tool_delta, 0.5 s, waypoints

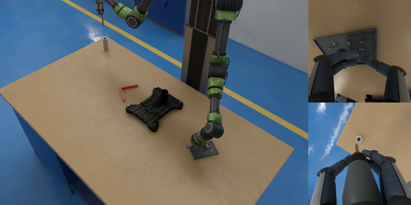R -375 990 1912, 1 100 0, -6 0 -100, 19, tips 0 -24 144, 12 13 146, -12 11 146. L 273 1310 923, 11 98 18, -99 11 2, 9, tips 0 14 129, 12 -12 131, -12 -13 131. Base. Camera 1330, 1 71 70, 100 -2 0

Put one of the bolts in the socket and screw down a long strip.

R500500499500500500486t500523491i500479489m500483492 L523500505500500502501t500500501i500500500m500500500 B500500500
